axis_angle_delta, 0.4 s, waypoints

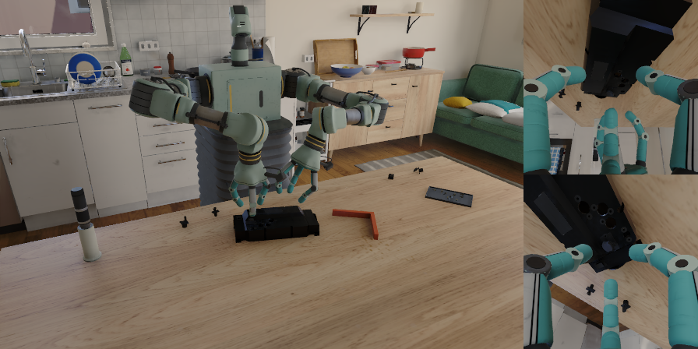R 501 -159 106, -12 5 -99, 23 -97 -8, 47, tips 0 -32 147, 27 16 147, -27 16 147. L 491 -24 113, 0 -45 -89, 87 45 -23, 63, tips 0 40 147, 34 -20 147, -34 -19 147. Base. Camera 1377 -513 625, -83 37 -41, 41 91 -1

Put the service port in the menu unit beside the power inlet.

right position: 0.1 0.0 15.6; rotation: -0.37 -0.93 0.00 7.4; gripper: 4.8; thumb: 0.0 0.0 0.0; index: 0.0 0.0 -0.1; middle: 0.0 0.0 0.0
left position: 0.0 0.0 0.0; gripper: 6.4; thumb: 0.0 0.0 0.0; index: 0.0 0.0 0.0; middle: 0.0 0.0 0.0
base: 0.0 0.0 0.0
